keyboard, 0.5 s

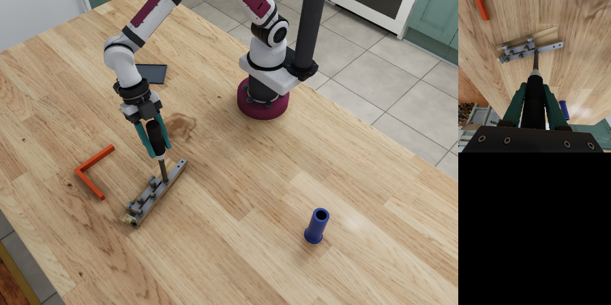R -172 749 572, 25 91 -32, 78 1 62, 34. Camera 940, 0 80 60, 100 0 0

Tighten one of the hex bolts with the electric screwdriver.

> a2 r1 w1 x14
